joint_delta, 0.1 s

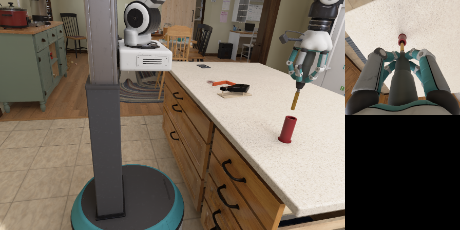R joints 34 35 83 -1 62 -54, 566 -346 1007, 0 -1 -100, 94 35 0, 23, tips 0 -23 146, 21 -7 146, 11 16 146, -10 14 145, -18 -6 146. Torso joints 680. Base. Camera -54 -981 1184, 24 88 -41, 97 -23 6

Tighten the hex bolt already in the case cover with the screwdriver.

R477474543500485546496t500531479i459512466m480463465r523468465l540509465 B500500500
